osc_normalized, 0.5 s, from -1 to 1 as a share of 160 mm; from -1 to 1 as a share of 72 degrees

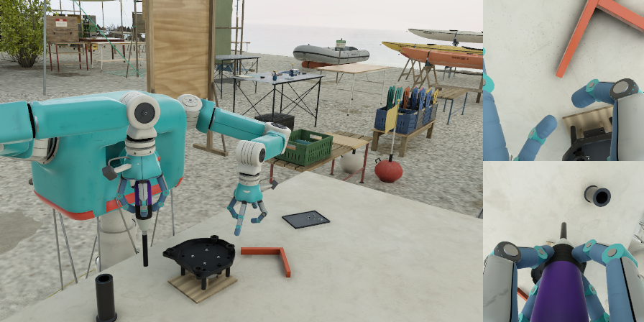R 399 -209 287, 2 0 -100, -80 60 -1, 28, tips 0 -22 120, 20 0 119, 0 19 119, -21 0 120. L 399 173 112, -1 0 -100, 94 35 -1, 25, tips 0 20 110, 94 0 111, 0 -19 110, -92 0 113. Base. Camera 1049 -732 675, -57 76 -32, 79 61 5

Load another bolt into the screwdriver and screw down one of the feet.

[0.000, 0.002, 0.000, 0.000, 0.000, 0.000, 0.80, 0.000, 0.000, 0.000, 0.000, 0.000, 0.000, 0.000, 0.000, 0.000, 0.000, 0.000, 0.000, 0.123, 0.655, -0.089, -0.003, 0.003, 0.252, 0.70, 0.000, -0.010, -0.001, -0.028, 0.000, 0.024, 0.000, 0.018, -0.003, 0.041, 0.000, 0.029, 0.000, 0.000, 0.000]
